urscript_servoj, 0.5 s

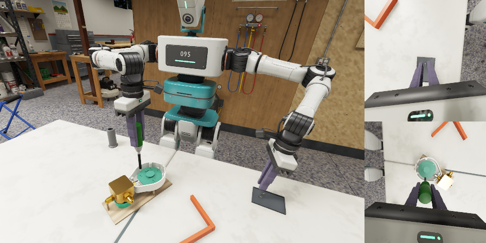R joints 89 13 -86 75 -92 94 -29, 513 -33 203, -1 0 -100, 100 2 -1, 33. L joints 68 77 -87 98 -90 70 -61, 405 415 69, 0 -13 -99, -99 -15 2, 14. Torso joints 384. Base. Camera 933 280 540, -84 -30 -45, -36 93 4
servoj([1.5472, 0.2198, -1.4931, 1.3115, -1.6113, 1.6370, -0.4976]) # right
rq_move(188) # right
servoj([1.1856, 1.3489, -1.5117, 1.7190, -1.5765, 1.2179, -1.0713]) # left
rq_move(227) # left
set_torso([0.384])
set_base([0.000, 0.000, 0.0000])

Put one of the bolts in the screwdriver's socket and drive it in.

servoj([1.5488, 0.2211, -1.4920, 1.3163, -1.6121, 1.6375, -0.4927]) # right
rq_move(255) # right
servoj([1.1645, 1.3251, -1.5362, 1.7137, -1.7243, 1.2305, -0.9882]) # left
rq_move(235) # left
